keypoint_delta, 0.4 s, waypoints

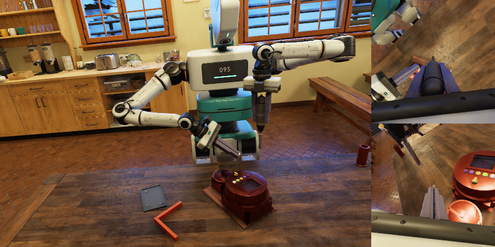R 163 566 922, 78 60 -18, -50 42 -76, 2. L 261 405 911, 0 100 0, 85 0 -53, 36. Base. Camera 718, -4 40 92, 100 10 0

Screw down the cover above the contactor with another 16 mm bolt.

R572516510509479483520463483 L500499500470500519530500481 B500500500
